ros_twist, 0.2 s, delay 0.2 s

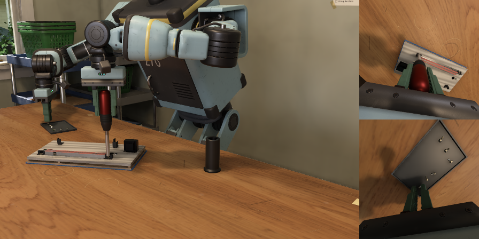R 440 -291 31, 0 0 -100, 71 71 0, 10. L 524 214 157, 0 0 -100, 70 -71 0, 33. Base. Camera 1118 1070 409, -69 -67 -26, -69 72 0

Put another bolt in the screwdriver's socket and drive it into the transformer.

right_twist: {linear: {x: -0.001, y: 0.002, z: -0.025}, angular: {x: 0.00, y: 0.00, z: 0.00}}
right_gripper: {position: 0.010}
left_twist: {linear: {x: 0.001, y: 0.001, z: -0.002}, angular: {x: 0.00, y: 0.00, z: 0.00}}
left_gripper: {position: 0.023}
cmd_vel: {linear: {x: 0.000, y: 0.000}, angular: {z: 0.00}}
